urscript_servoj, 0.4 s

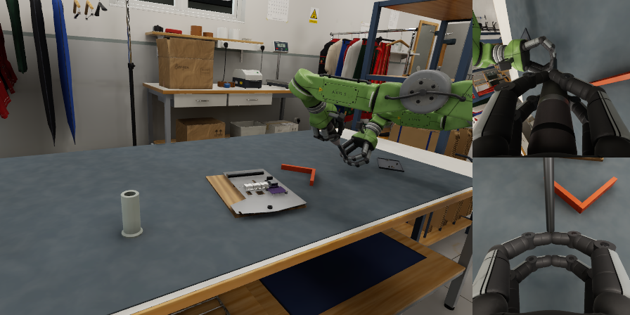R joints -10 6 56 24 74 -97 33, 558 65 57, -1 70 -71, 100 1 0, 0, tips 19 -5 130, 18 6 131, -18 6 131, -18 -6 131. L joints 20 0 85 10 94 -128 -54, 555 173 177, 9 -74 -67, -1 67 -74, 0, tips 22 4 141, 18 -9 143, -18 -8 143, -18 17 145. Torso joints 683. Base. Camera -129 990 404, 81 -50 -31, -51 -86 6
servoj([-0.1805, 0.1019, 0.9812, 0.4208, 1.2856, -1.6855, 0.5781]) # right
rq_move(255) # right
set_thumb([0.019, -0.005, 0.130]) # right
set_index([0.018, 0.006, 0.131]) # right
set_middle([-0.018, 0.006, 0.131]) # right
set_ring([-0.018, -0.006, 0.131]) # right
servoj([0.3442, -0.0061, 1.4820, 0.1708, 1.6380, -2.2320, -0.9402]) # left
rq_move(255) # left
set_thumb([0.022, 0.004, 0.141]) # left
set_index([0.018, -0.009, 0.143]) # left
set_middle([-0.018, -0.008, 0.143]) # left
set_ring([-0.018, 0.017, 0.145]) # left
set_torso([0.683])
set_base([0.000, 0.000, 0.0000])

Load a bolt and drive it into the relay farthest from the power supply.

servoj([-0.1696, 0.0789, 0.9855, 0.4292, 1.2851, -1.6872, 0.5649]) # right
set_thumb([0.019, -0.002, 0.129]) # right
set_index([0.018, 0.001, 0.127]) # right
set_middle([-0.018, 0.000, 0.128]) # right
set_ring([-0.018, 0.000, 0.128]) # right
servoj([0.3459, -0.0061, 1.4862, 0.1704, 1.6402, -2.2352, -0.9375]) # left
set_thumb([0.018, -0.003, 0.137]) # left
set_index([0.018, 0.012, 0.131]) # left
set_middle([-0.018, 0.012, 0.131]) # left
set_ring([-0.018, -0.011, 0.131]) # left
set_base([0.000, 0.000, 0.0002])
